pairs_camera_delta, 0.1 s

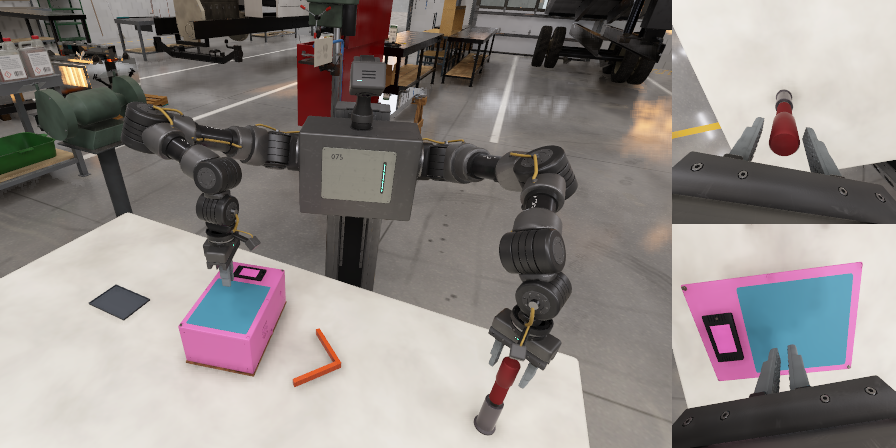R -279 142 969, -4 85 52, -8 52 -85, 12. L 352 297 764, -5 85 52, -64 -43 64, 55. Base. Camera 838, 4 -85 -53

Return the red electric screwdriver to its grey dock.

R: position x=+0 y=+0 z=+0 | L: position x=+0 y=-30 z=-18 rotation rx=+0.1 ry=+0.0 rz=-0.1 | base forward=+0 left=+0 turn_left=+0.0
